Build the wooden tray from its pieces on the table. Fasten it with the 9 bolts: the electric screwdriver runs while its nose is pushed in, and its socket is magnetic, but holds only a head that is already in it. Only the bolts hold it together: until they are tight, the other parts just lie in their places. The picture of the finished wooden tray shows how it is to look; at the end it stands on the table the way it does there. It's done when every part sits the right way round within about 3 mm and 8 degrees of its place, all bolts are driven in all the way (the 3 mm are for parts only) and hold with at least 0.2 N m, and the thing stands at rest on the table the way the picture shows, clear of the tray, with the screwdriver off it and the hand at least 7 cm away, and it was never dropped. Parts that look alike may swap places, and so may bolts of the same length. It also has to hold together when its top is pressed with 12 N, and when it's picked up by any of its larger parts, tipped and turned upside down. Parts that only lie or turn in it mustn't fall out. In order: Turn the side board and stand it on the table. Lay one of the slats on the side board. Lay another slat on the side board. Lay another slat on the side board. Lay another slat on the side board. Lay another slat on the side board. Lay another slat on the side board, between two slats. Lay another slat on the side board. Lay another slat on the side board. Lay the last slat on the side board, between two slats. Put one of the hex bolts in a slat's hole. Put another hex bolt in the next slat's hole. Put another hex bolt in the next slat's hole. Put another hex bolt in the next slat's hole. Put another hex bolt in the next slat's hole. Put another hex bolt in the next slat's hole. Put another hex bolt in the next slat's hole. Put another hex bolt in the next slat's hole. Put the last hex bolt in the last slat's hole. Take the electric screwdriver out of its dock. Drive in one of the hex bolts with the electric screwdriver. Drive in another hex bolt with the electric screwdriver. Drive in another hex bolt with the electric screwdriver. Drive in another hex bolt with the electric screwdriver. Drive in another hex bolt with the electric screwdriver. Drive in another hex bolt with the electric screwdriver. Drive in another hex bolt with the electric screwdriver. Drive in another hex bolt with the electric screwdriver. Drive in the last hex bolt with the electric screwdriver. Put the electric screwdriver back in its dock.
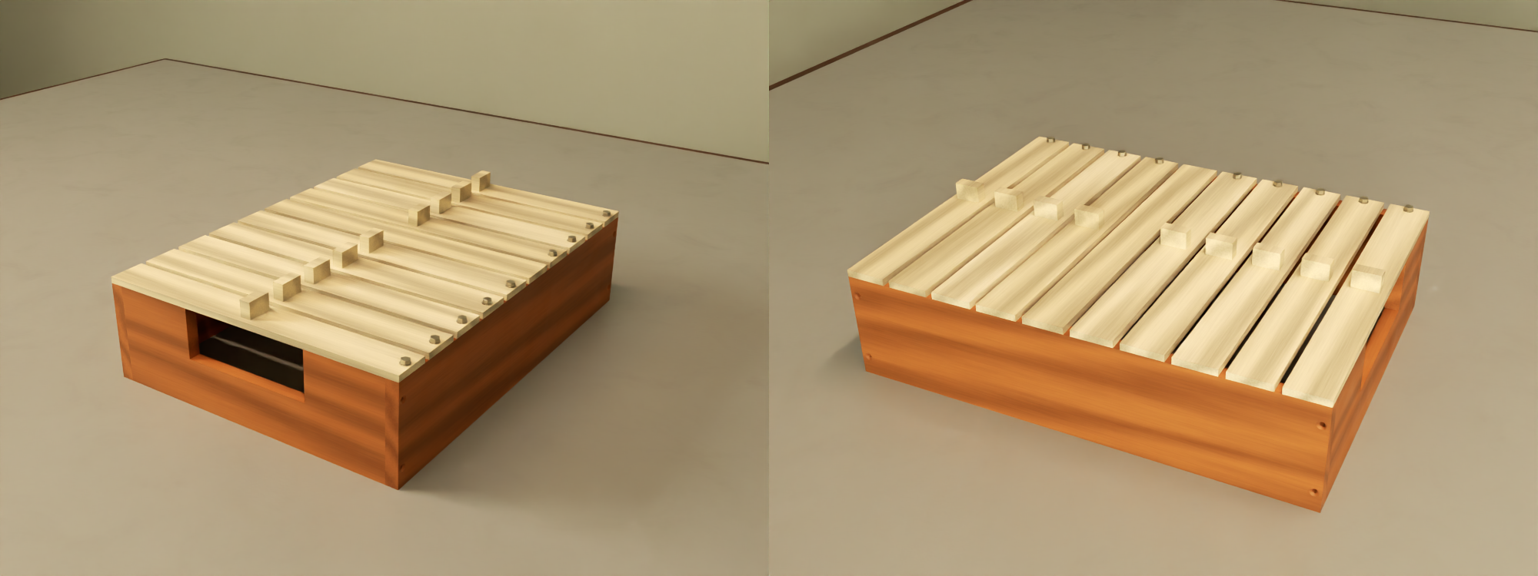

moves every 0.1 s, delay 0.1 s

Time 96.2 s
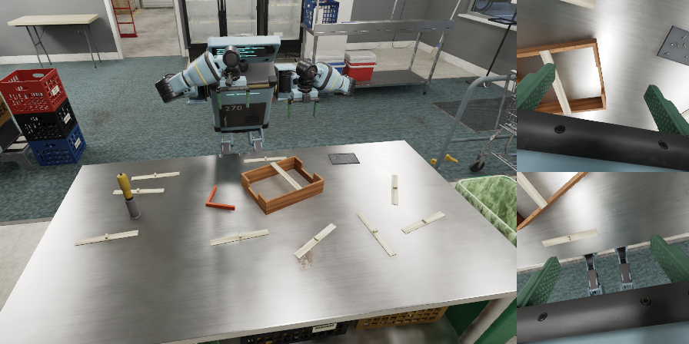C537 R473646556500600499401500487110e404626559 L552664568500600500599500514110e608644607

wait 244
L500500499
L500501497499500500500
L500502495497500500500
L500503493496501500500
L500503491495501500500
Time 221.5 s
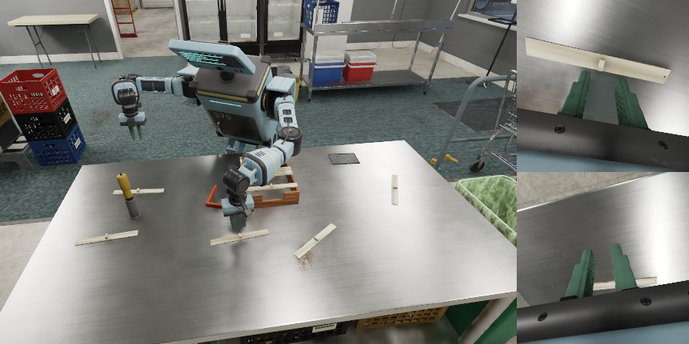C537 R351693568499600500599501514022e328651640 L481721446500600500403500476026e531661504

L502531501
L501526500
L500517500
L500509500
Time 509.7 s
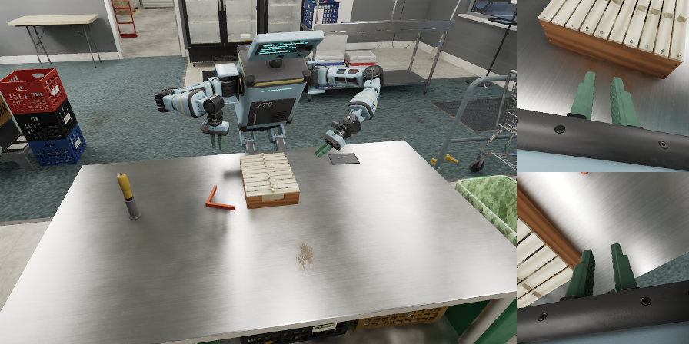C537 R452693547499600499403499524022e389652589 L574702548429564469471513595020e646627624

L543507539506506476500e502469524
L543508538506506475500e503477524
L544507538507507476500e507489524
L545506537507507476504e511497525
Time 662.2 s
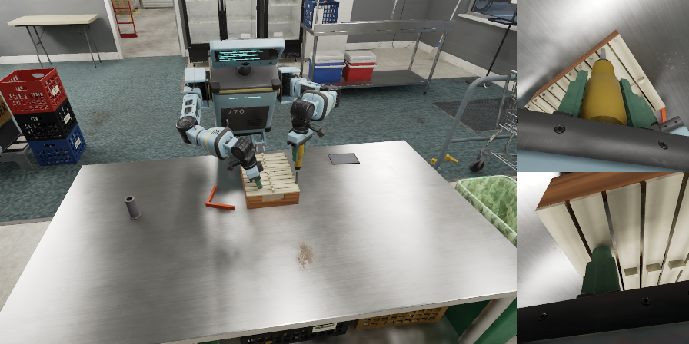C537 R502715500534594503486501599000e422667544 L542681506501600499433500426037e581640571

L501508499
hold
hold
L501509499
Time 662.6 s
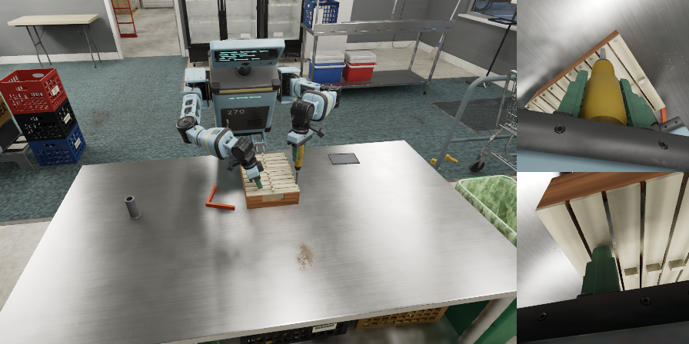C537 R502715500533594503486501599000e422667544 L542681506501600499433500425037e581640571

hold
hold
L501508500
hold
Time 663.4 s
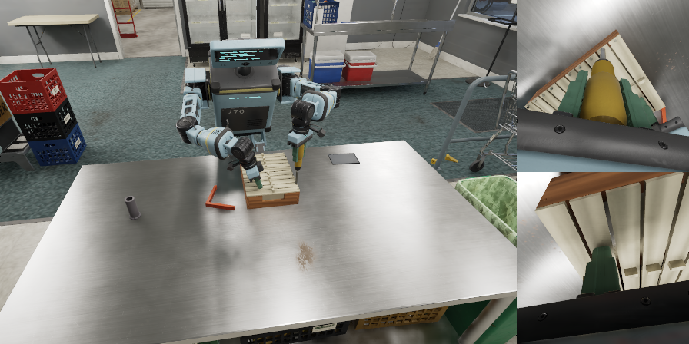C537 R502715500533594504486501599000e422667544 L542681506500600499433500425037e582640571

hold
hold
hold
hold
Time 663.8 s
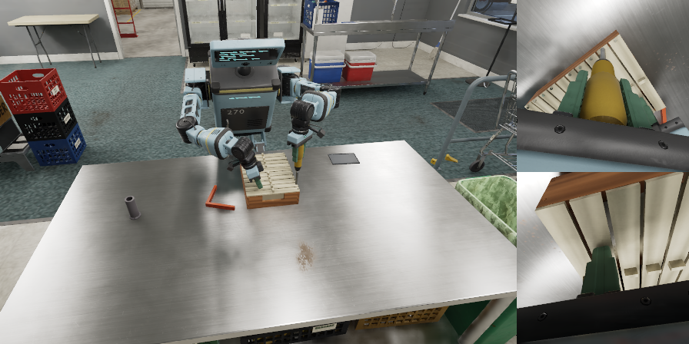C537 R502715500533594503486501599000e422667544 L542682506501600499433500425037e581640570

hold
hold
hold
hold
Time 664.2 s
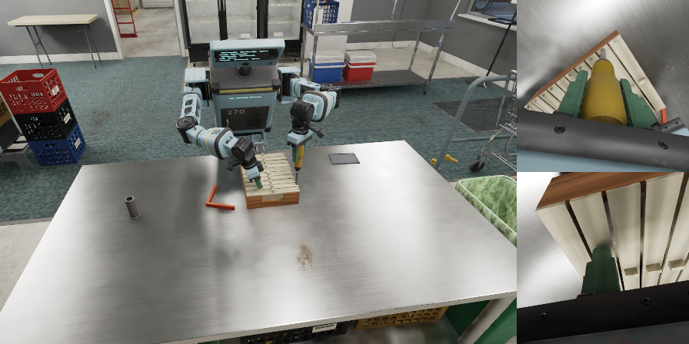C537 R502715500533594503486501599000e422667544 L542682506501600499433500425037e581640570

L501509500
hold
hold
L501508499
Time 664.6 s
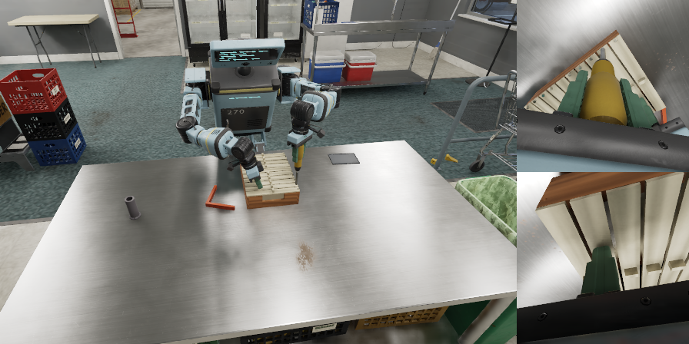C537 R502715500533594503486501599000e422667544 L542682506501600499433500426037e582641571

hold
hold
L500509500
hold
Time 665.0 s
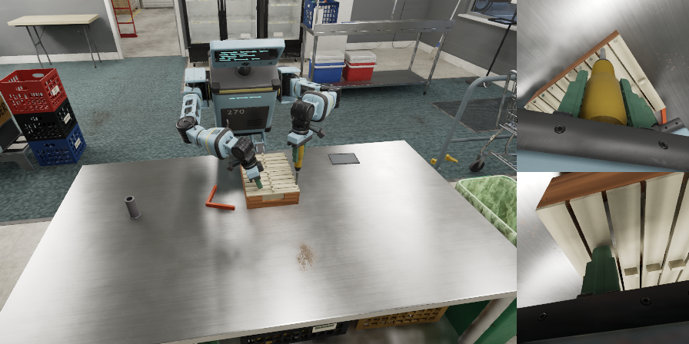C537 R502715500533594503486501599000e422667544 L542682506501600499433500425037e582641571

hold
L501509499
hold
hold
hold
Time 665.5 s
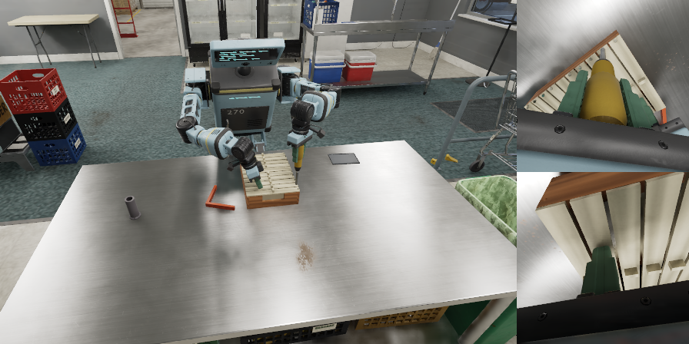C537 R502715500534594503486502599000e422667544 L542682506501600499433500425037e582641571

Le498530495
Re501501501
Le500513499
hold
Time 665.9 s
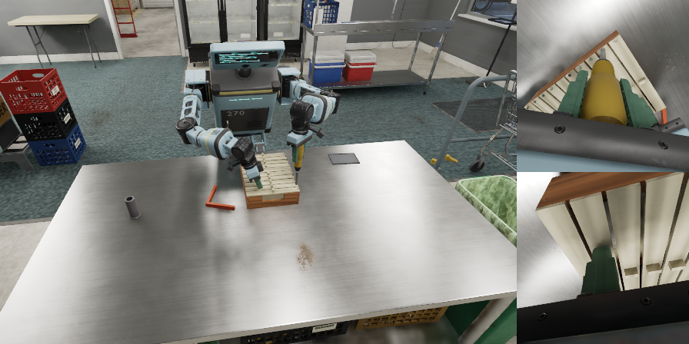C537 R502715500533594504486501599000e423667544 L542682506501600499433500426037e581647569

hold
hold
hold
hold
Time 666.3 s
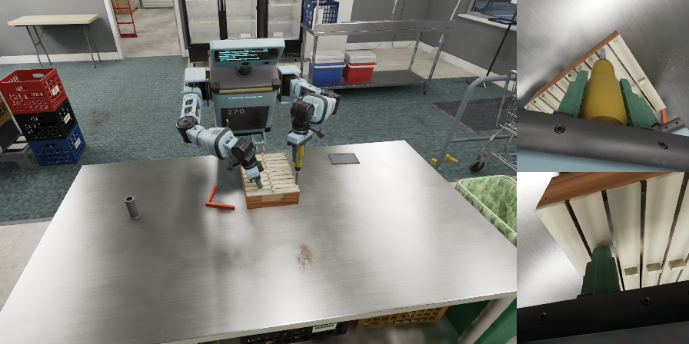C537 R502715500534594503486502599000e423667544 L542682506500600499433500426037e581647569

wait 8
L500507499
L500504499
L500498500e500492501
L500488502e501483503
R500503500e500503501 L500485507e505481505
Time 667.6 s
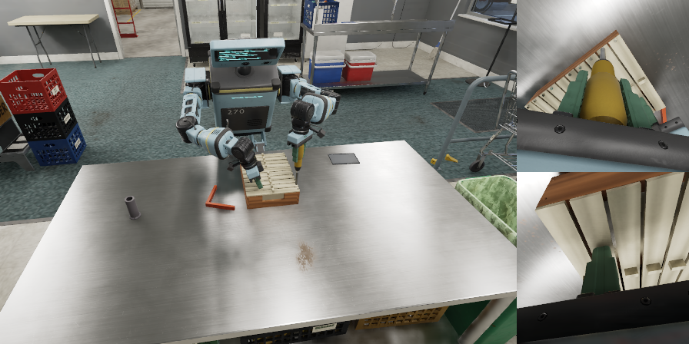C537 R502715500533594504486501599000e423666544 L542680506501600499433500425037e581644570

R500499500 L498489517
R499497504 L498498520e515496509
R499497510 L499499513
R497499515 L499501507
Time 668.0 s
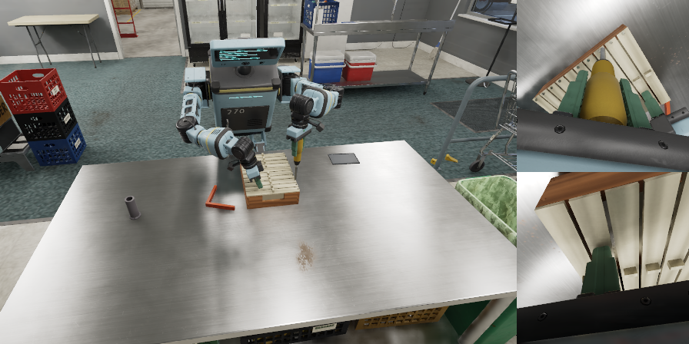C537 R502714501533594504486501599000e421667544 L541677513501600500433500425037e586640573

R497501517
R498501513
R499504507 L500499500
R500506502
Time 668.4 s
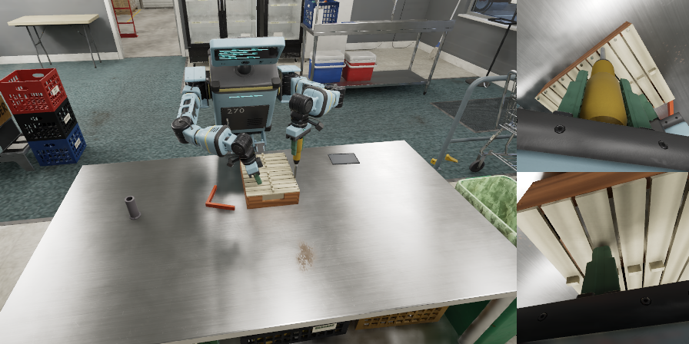C537 R501714507533594504486501599000e417668545 L541678514500600500433500426037e586641573

hold
hold
hold
hold
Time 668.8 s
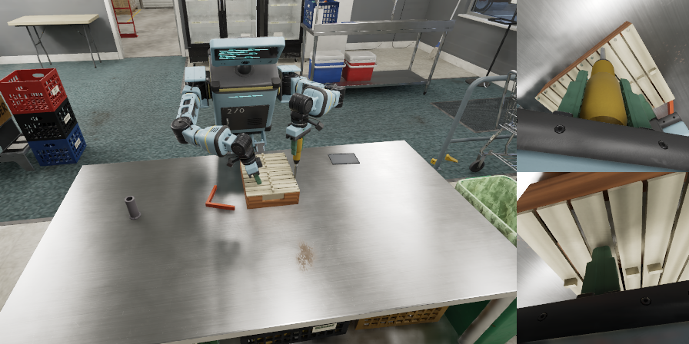C537 R501715507533594504486501599000e417668545 L541678514501600500433500426037e586641573

hold
hold
hold
hold
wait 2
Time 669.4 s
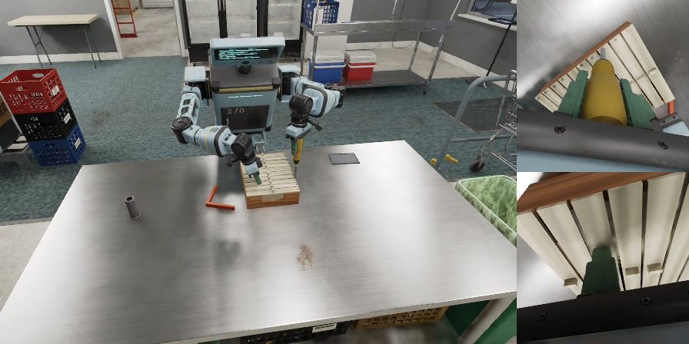C537 R501715507533594504486501599000e417668545 L541678514501600500433500426037e586641573

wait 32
L500500500
L500503499
L500505499
L500506500
L500506500
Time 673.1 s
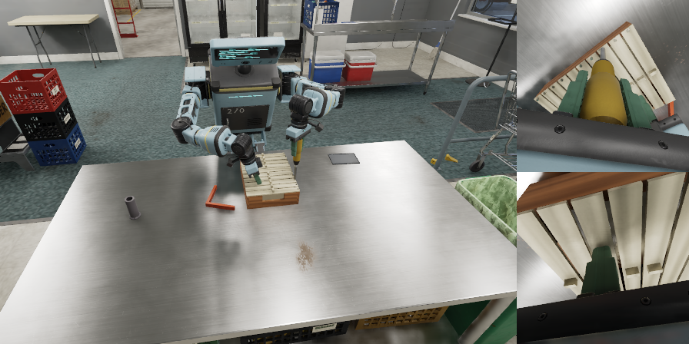C537 R501715507533594504486501599000e417668545 L541679514501600500433500426037e586641573

L500507500
L500507500
hold
L500506499
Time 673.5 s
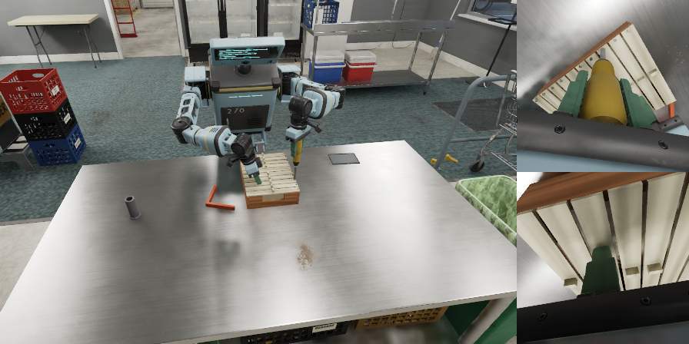C537 R501715507533594504486501599000e417668545 L541680514500600500433500425037e587642573

L500507499
hold
L501507500
hold
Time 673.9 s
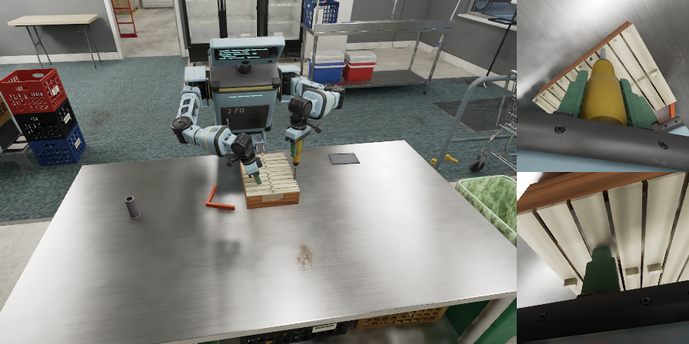C537 R501715507533594503486501599000e417668545 L540681514501600500433500426037e587642573

L501508499
hold
hold
hold
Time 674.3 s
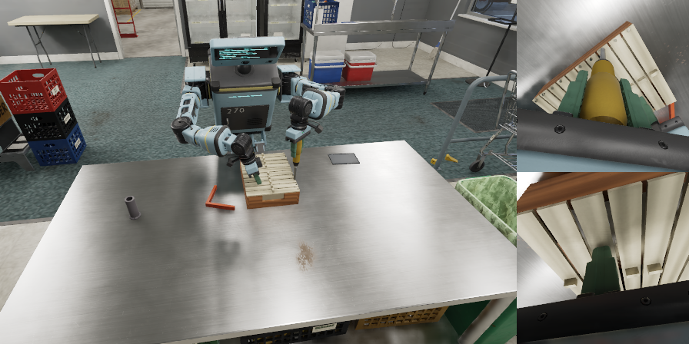C537 R501715508534594503486501599000e417668545 L541681514500600500433500426037e587642573

hold
L501508500
hold
L501508499
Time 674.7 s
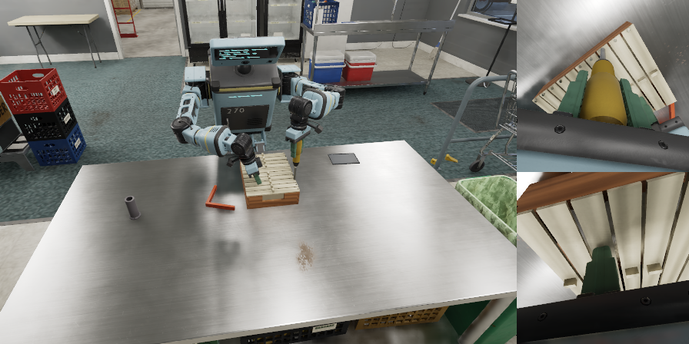C537 R501715508534594504486501599000e417668545 L541681514500600499433500425037e587642573

hold
L500508499
hold
hold
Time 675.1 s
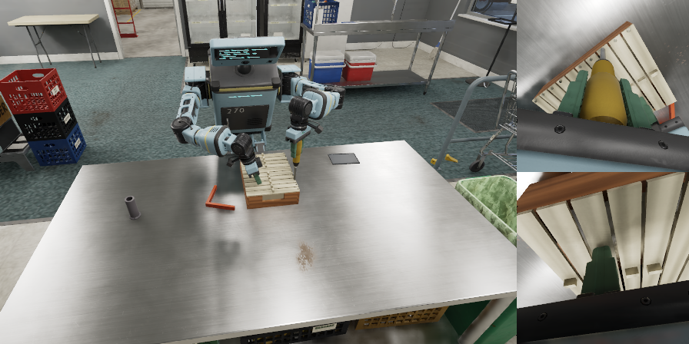C537 R501715508533594504486501599000e417668545 L541681514501600500433500425037e587643573

hold
L501508500
hold
L501508499
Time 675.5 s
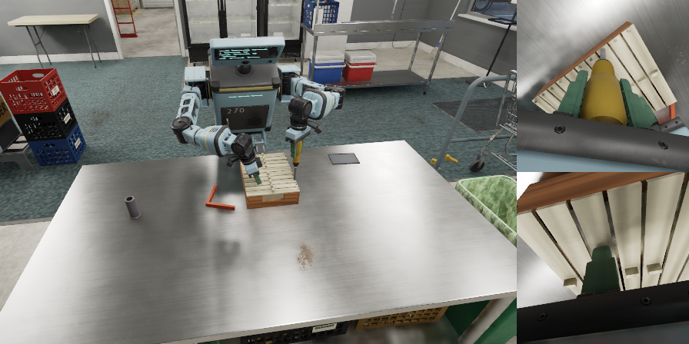C537 R501715508533594504486501599000e417668545 L541681514500600499433500425037e587643573

hold
hold
hold
L500508500
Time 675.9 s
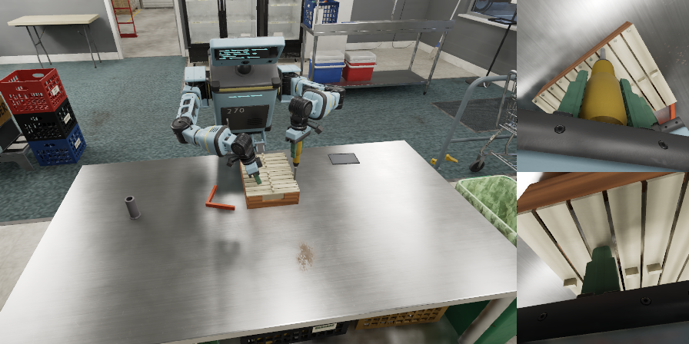C537 R501715508533594504486501599000e417668545 L541681514500600500433500425037e587643573

hold
L501509499
hold
hold
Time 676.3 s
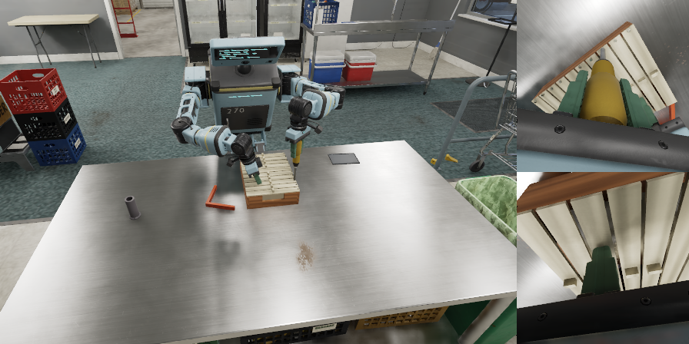C537 R501715508533594504486501599000e417668545 L541682514500600499433500425037e587643573

hold
hold
hold
hold
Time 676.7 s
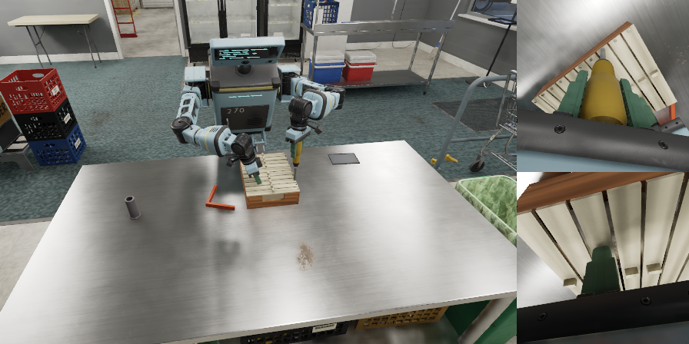C537 R501715508533594504486501599000e417668545 L541682514500600500433500425037e587643573

hold
hold
hold
L500509499
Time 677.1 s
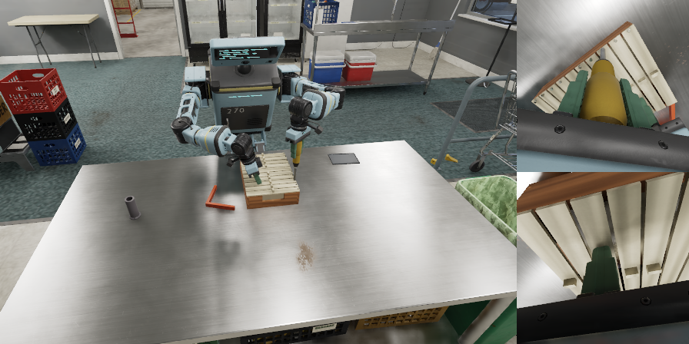C537 R501715508533594504486501599000e417668545 L541682514500600499433500425037e587643573

hold
hold
hold
L501508500
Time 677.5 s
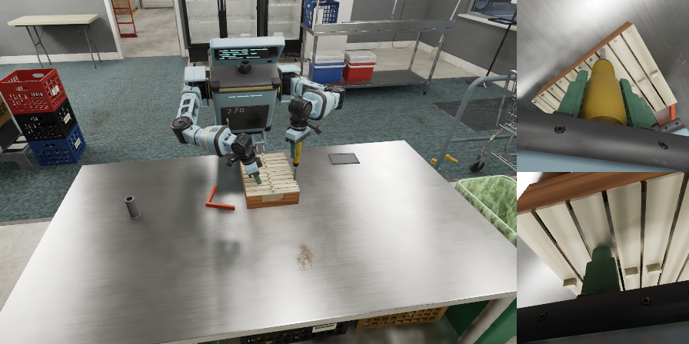C537 R501715508533594504486501599000e417668545 L541682514501600500433500425037e587643573

hold
hold
hold
hold
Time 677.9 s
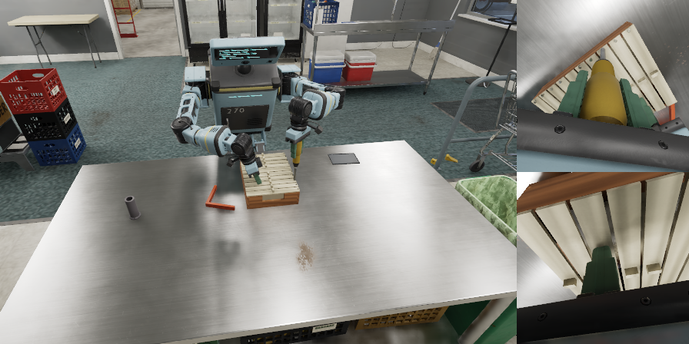C537 R501715508533594504486501599000e417668545 L541682514500600499433500425037e587643573

Le496535494
hold
L501508499
hold
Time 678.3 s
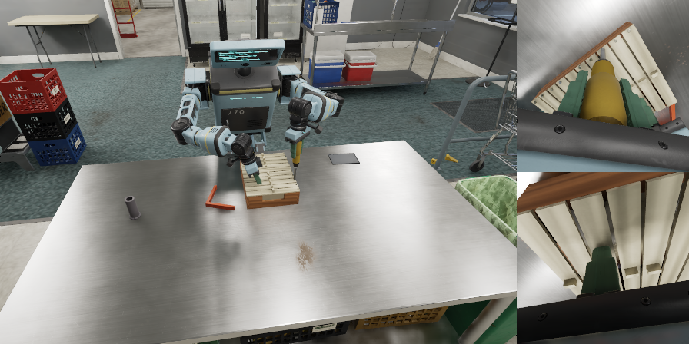C537 R501715508533594504486501599000e417669544 L541682514500600499433500425037e586651572

hold
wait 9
L500505499
L501501499e501496501
L500493500e502487502
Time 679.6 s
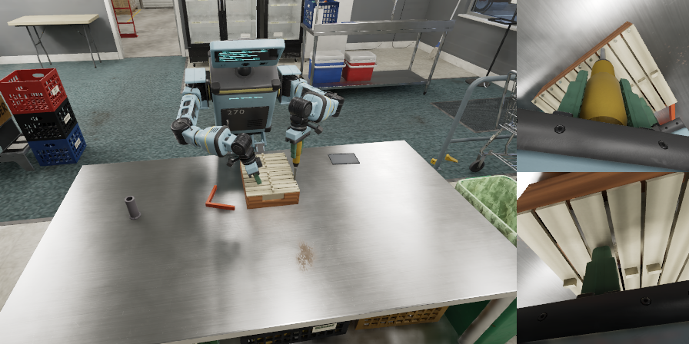C537 R501715508533594504486501599000e417669544 L541682514500600500433500425037e586650572

Re500502500 L500485502e502481503
R500501500 L499484510e506482506
R500497500 L497490519e511484510
R499496506 L497502519e512492509
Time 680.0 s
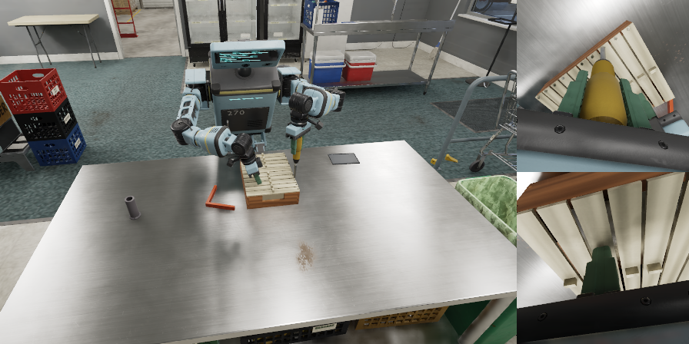C537 R501715508533594504486501599000e417669544 L540677517501600500433500425037e588643574

R499497512 L498501511500500501500
R497502517 L499503505e504498503
R497499516e489505500
R498502512 L500498500e500498501
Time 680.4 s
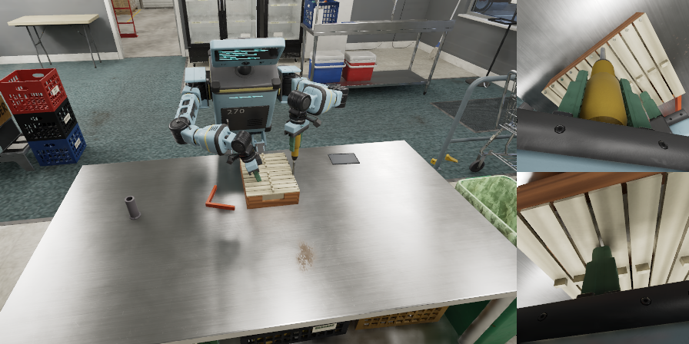C537 R501714513533594504486501599000e413669545 L540678521500600500433500426037e591642576

R499507505
R500503501
hold
hold
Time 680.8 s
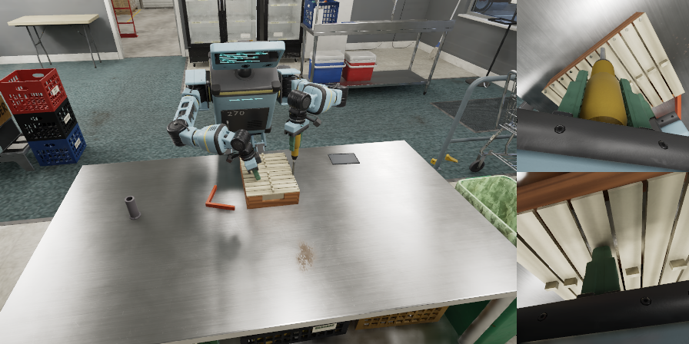C537 R500715515534594503486501599000e412671544 L540678521500600500433500425037e591641576

hold
hold
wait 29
L500500500
L500502501
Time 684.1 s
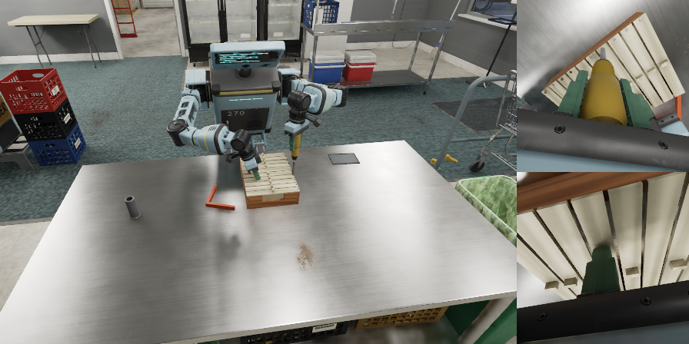C537 R500715515534594504486501599000e412671544 L540678521500600500433500425037e591641576

L500505501
L500506501
L500506500
L500507500
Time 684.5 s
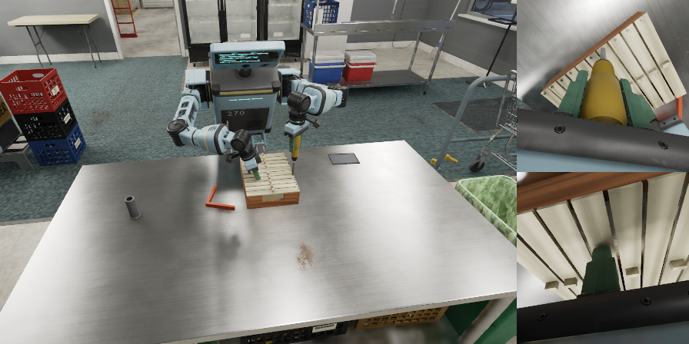C537 R500715515534594503486501599000e412671544 L540680522500600500433500425037e591642576

L501506500
L500506499
L500506499
L500506500
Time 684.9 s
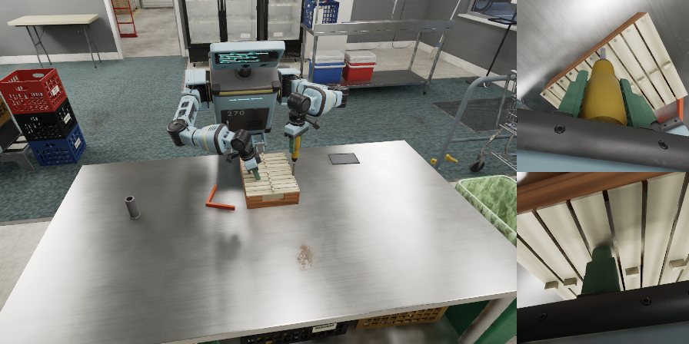C537 R500715515534594503486501599000e412671544 L540681522500600500433500425037e591643576

L500506500
L500506500
L500507500
hold
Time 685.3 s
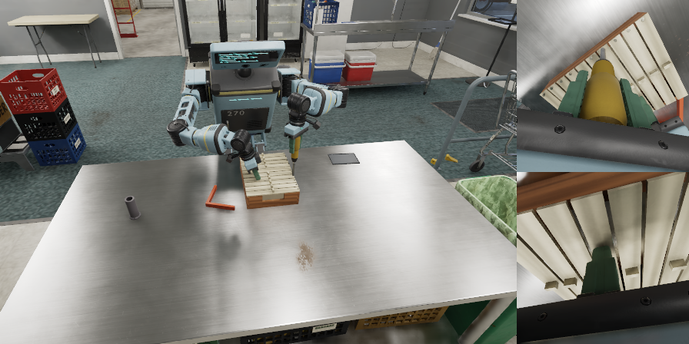C537 R500715515534594503486502599000e412671544 L540681522500600499433499425037e592643576

L500507499
hold
L500508499
hold
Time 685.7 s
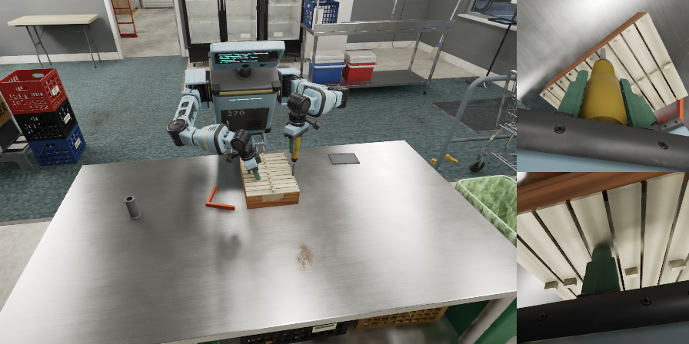C537 R500715515534594504486501599000e412671544 L540681522500600500433500425037e591643576

hold
hold
hold
hold
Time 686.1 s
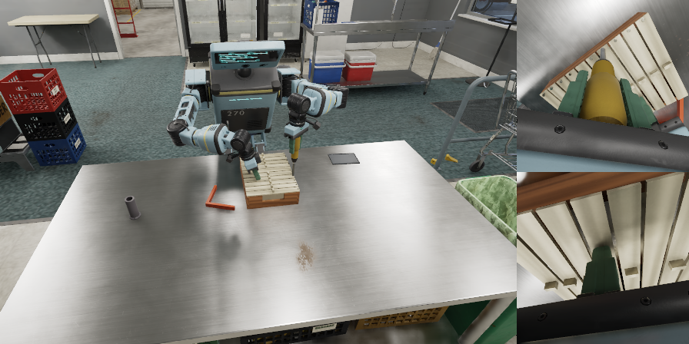C537 R500715515534594504486501599000e412671544 L540681522500600500433500425037e591643576

hold
L500508500
hold
hold
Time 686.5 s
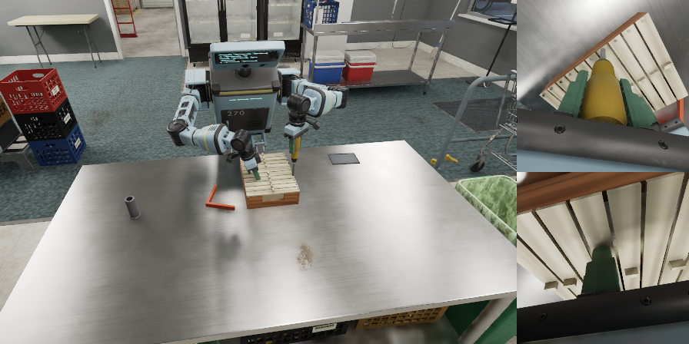C537 R500715515534594504486501599000e412671544 L540681522500600499433499425037e592643576

hold
hold
hold
L500508499
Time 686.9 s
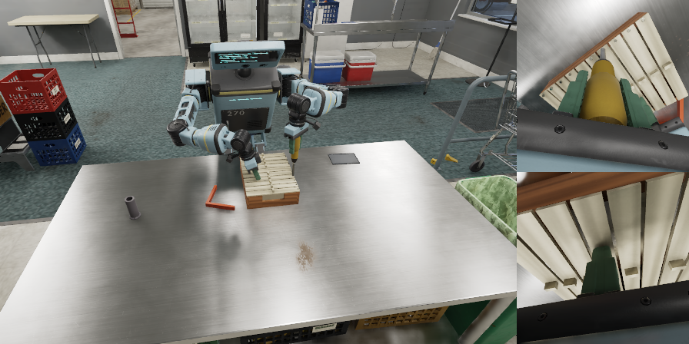C537 R500715515534594504486501599000e412671544 L540681522500600499433499425037e592643576

hold
hold
hold
L500508500
